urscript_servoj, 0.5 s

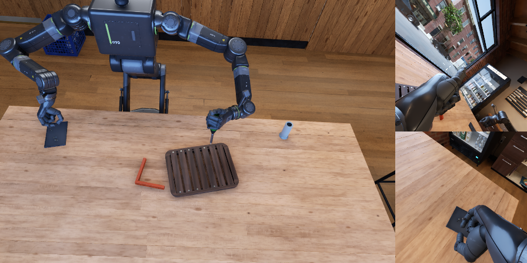R joints 54 60 -60 119 52 -94 135, 437 -275 866, 17 43 -89, 23 -89 -39, 4, tips 17 33 107, 18 61 108, 7 44 74, -10 40 66, -21 39 59. L joints 40 74 -57 71 12 71 149, 451 381 1016, -12 -99 9, -98 11 -15, 0, tips 65 -95 79, 22 -34 66, 5 -31 64, -11 -27 58, -28 -39 73. Torso joints 282. Base. Camera 1212 330 1881, -61 3 -79, -2 100 6
servoj([0.9379, 1.0544, -1.0408, 2.0802, 0.9130, -1.6337, 2.3580]) # right
rq_move(243) # right
set_thumb([0.017, 0.033, 0.107]) # right
set_index([0.018, 0.061, 0.108]) # right
set_middle([0.007, 0.044, 0.074]) # right
set_ring([-0.010, 0.040, 0.066]) # right
set_little([-0.021, 0.039, 0.059]) # right
servoj([0.6959, 1.2901, -0.9977, 1.2380, 0.2092, 1.2474, 2.6093]) # left
rq_move(255) # left
set_thumb([0.065, -0.095, 0.079]) # left
set_index([0.022, -0.034, 0.066]) # left
set_middle([0.005, -0.031, 0.064]) # left
set_ring([-0.011, -0.027, 0.058]) # left
set_little([-0.028, -0.039, 0.073]) # left
set_torso([0.282])
set_base([0.000, 0.000, 0.0000])

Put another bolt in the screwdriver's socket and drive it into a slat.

servoj([1.0702, 0.8463, -1.3215, 1.8996, 0.8117, -2.0213, 2.8286]) # right
rq_move(244) # right
set_thumb([0.017, 0.034, 0.107]) # right
set_middle([0.006, 0.043, 0.074]) # right
servoj([0.6753, 1.2572, -1.0079, 1.1747, 0.2005, 1.2743, 2.5837]) # left
set_thumb([0.064, -0.095, 0.079]) # left
set_index([0.022, -0.036, 0.061]) # left
set_middle([0.005, -0.035, 0.059]) # left
set_ring([-0.012, -0.030, 0.055]) # left
set_little([-0.028, -0.039, 0.070]) # left
set_base([0.000, 0.000, -0.0001])
